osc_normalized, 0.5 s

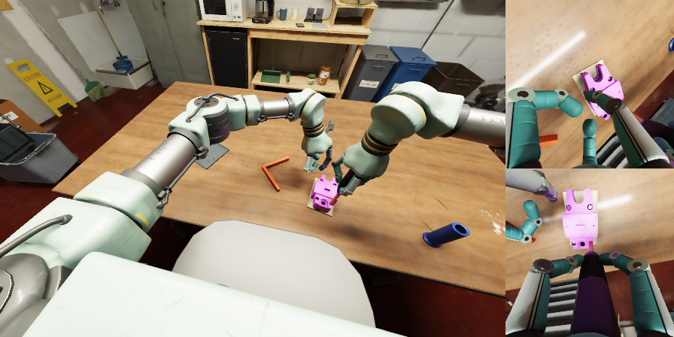R 418 -184 159, 1 1 -100, -70 -72 -1, 26, tips 0 -19 145, 20 12 145, -18 9 144. L 531 -140 92, -11 -41 -90, -7 -90 42, 9, tips 0 0 147, 16 -9 109, -16 -10 108. Base. Camera 96 17 564, 62 14 -78, 22 -98 0

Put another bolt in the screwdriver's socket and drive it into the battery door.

[0.007, -0.001, 0.061, 0.000, 0.000, 0.000, 0.84, 0.000, -0.072, 0.038, 0.079, 0.048, 0.055, -0.078, 0.045, 0.056, -0.033, -0.045, -0.016, 0.000, 0.000, 0.000, 0.87, 0.000, 0.000, 0.000, 0.000, 0.000, 0.000, 0.000, 0.000, 0.000, 0.000, 0.000, 0.000]
